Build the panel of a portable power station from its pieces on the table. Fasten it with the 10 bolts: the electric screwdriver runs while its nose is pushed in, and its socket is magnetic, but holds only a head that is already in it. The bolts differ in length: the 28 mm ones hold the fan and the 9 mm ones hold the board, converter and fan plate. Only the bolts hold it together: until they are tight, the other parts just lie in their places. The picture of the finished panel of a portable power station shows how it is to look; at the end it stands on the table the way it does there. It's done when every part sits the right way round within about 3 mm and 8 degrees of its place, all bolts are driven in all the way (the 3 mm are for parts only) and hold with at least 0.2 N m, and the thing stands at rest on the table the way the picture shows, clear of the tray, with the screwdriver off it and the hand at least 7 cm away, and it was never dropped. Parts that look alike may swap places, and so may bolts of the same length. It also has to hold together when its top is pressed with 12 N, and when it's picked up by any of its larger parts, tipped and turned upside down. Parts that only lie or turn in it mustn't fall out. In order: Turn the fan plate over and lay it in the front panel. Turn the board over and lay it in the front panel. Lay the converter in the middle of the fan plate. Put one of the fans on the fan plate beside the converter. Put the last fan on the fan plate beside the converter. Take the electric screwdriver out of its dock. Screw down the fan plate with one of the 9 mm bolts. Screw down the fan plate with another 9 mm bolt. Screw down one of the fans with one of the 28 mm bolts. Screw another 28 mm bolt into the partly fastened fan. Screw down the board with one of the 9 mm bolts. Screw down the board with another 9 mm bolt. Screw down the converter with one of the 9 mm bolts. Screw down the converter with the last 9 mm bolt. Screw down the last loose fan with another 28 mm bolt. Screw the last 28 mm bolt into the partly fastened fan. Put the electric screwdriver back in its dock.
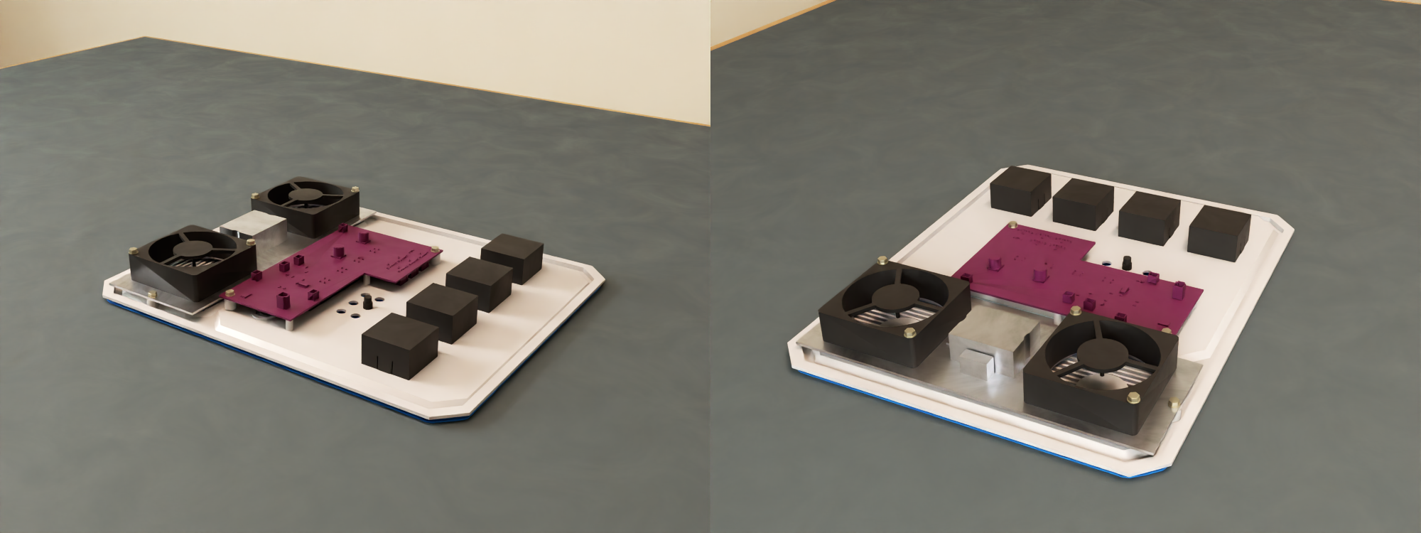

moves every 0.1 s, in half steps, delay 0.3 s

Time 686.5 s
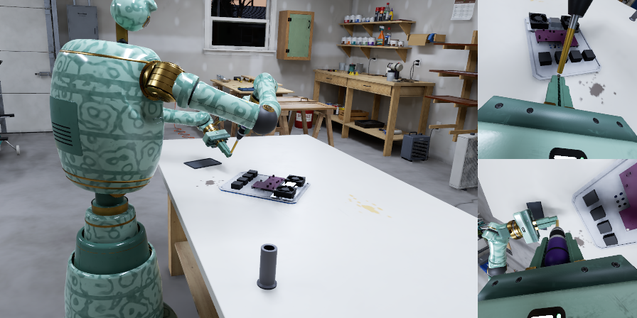C516 R507587648465587536562550439031e521558559 L494618661559556441430500429002e390577690

R495506503
R495508503
R495510503
R494508502
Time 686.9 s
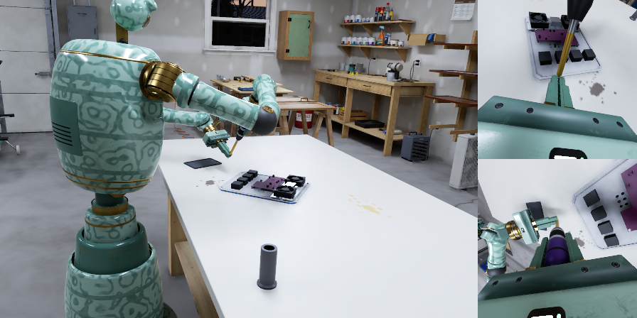C516 R506588649466587536562550439031e521559560 L494618661559556441430500429002e390577690

R494508502
hold
hold
R498500501
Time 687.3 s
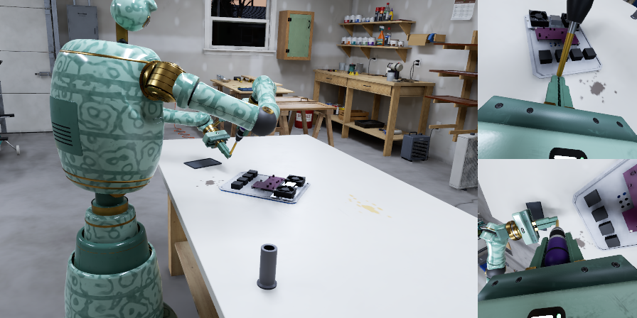C516 R506589649465587536562550439031e520560560 L493619661558557442430499429002e390577690

R499498498
R499498498500500500500
R499498498
R499498498
